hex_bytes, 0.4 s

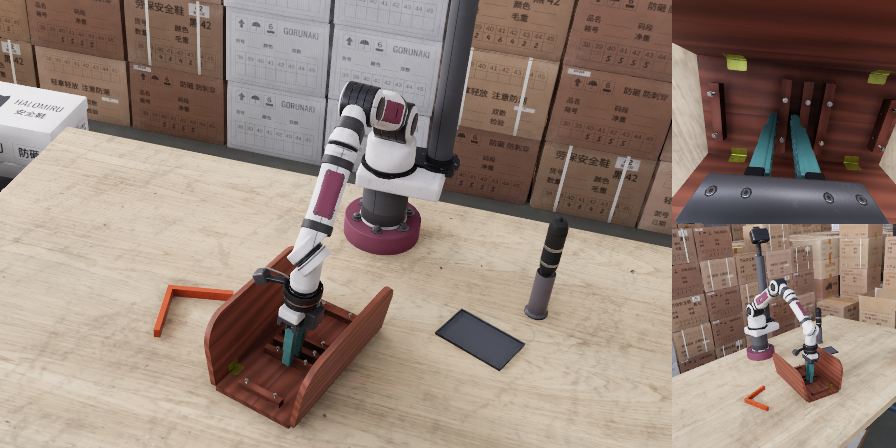R 0 1162 1178, -7 100 5, 52 0 85, 19. Camera 1195, 4 59 81, 100 -7 0

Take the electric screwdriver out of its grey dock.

7A58B551181F7FE8A5C2F
